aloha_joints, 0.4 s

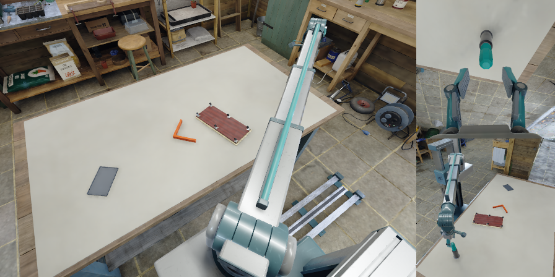R joints 58 94 263 263 -3 -95 -74, 564 -830 243, -7 0 -100, 28 -96 -2, 56. Torso joints 680. Base. Camera 18 130 902, 51 -33 -79, -54 -84 0
[1.004, 1.632, 0.263, 0.263, -0.056, -1.664, -1.289, 0.58, 0.680, 0.000, 0.000, 0.000]

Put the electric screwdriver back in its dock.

done
